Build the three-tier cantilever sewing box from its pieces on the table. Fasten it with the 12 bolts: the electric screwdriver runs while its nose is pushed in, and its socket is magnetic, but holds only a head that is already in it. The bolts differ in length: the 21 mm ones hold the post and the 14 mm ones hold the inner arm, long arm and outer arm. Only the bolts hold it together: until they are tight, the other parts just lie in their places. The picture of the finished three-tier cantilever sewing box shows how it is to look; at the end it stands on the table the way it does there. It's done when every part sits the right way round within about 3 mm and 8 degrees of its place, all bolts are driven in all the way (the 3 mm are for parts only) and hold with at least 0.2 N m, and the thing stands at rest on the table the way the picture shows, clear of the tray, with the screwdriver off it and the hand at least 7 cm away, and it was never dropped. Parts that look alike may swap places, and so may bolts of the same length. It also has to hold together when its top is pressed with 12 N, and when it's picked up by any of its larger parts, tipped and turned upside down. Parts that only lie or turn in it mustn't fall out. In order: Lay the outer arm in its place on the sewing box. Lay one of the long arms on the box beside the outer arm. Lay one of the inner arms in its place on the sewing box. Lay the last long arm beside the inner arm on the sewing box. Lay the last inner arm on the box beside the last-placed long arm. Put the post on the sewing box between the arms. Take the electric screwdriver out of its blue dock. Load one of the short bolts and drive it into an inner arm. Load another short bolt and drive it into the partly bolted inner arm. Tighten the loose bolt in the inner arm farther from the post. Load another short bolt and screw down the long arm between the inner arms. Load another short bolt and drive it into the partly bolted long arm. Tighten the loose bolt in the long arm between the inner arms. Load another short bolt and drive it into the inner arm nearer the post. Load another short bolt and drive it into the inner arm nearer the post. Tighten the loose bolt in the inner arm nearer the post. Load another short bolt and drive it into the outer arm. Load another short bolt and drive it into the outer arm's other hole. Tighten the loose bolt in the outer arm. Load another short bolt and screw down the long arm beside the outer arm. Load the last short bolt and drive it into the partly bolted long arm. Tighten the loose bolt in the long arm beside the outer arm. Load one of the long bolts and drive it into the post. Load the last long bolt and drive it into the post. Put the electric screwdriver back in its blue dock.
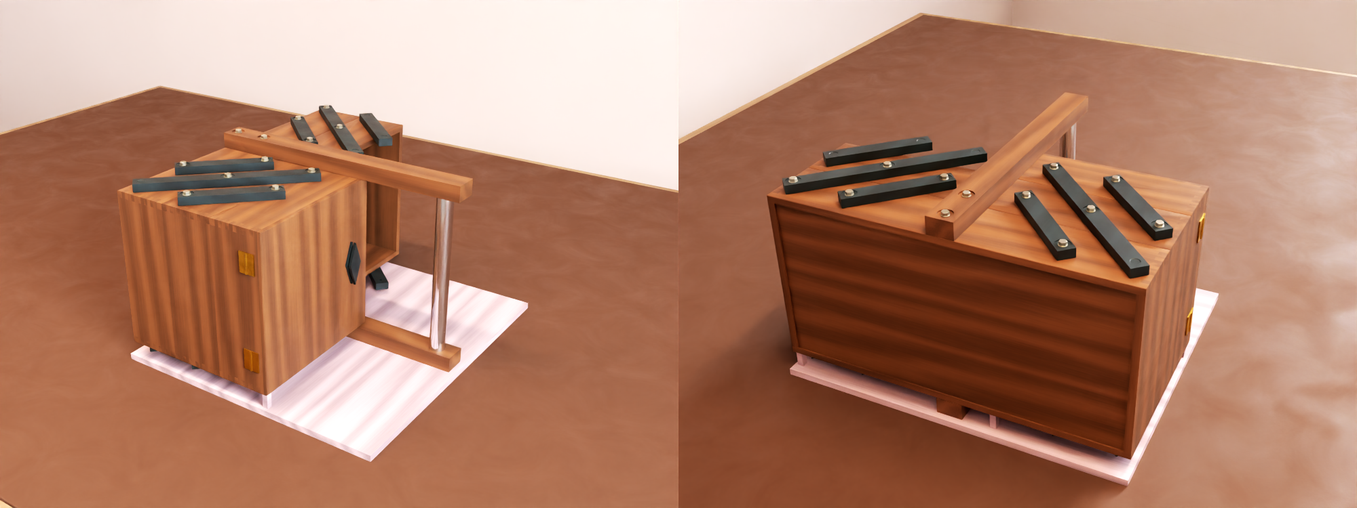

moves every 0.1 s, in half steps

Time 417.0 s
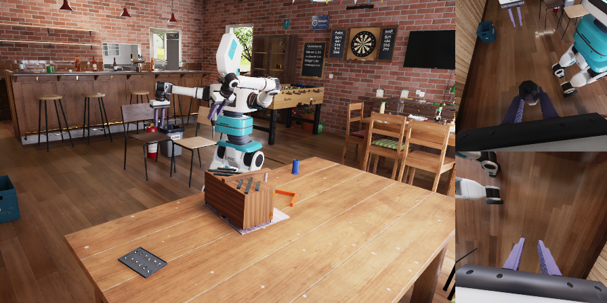C517 R381620769487599511428499431036e384564839 L479585682466583545577498564034e561540695

L500498500 B539500500
R500500500 B544500499
B549500499
R500500502 L498498500 B554500500
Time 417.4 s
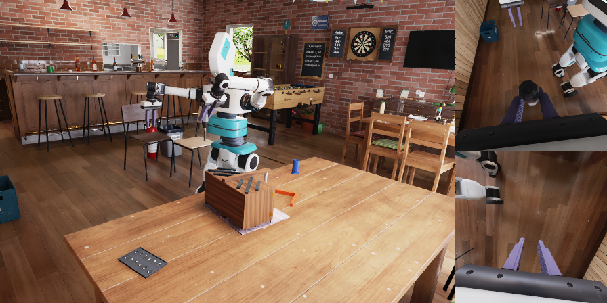C517 R369620755487599511428499431036e372564824 L466585668466583545577498563034e549540680

R500500500 L500498500 B558500500
L500498498502498500500 B562500499
R498500500 L498498500 B565500499
L498498500500500500500 B568500500
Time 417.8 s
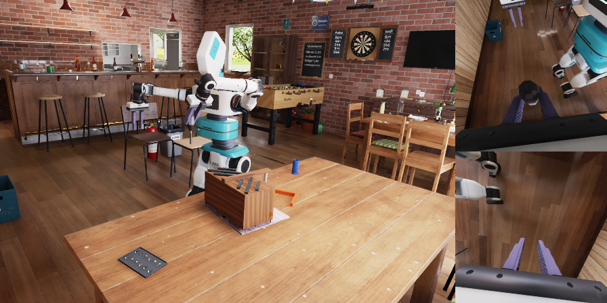C517 R352620734487599511428499431036e355564804 L449585647465582545577497564034e532540660

R500500500 L500498500 B570500500
L502498500 B571500499
R500500502 L500498500 B572500499
B572500499
